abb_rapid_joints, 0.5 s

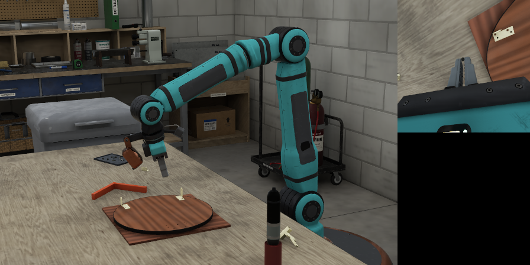R joints -2 2 111 -5 83 18, 586 2 83, -27 -10 -96, 23 96 -17, 6. Camera 1220 1724 644, -39 -89 -23, -91 41 -2
MoveAbsJ [-2.4,1.7,111.4,-5.0,83.2,18.2], vmax, fine, tool0;
g_MoveTo 6.1;

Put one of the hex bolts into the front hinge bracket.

MoveAbsJ [-7.1,3.6,113.2,3.9,80.9,10.4], vmax, fine, tool0;
g_MoveTo 3.3;
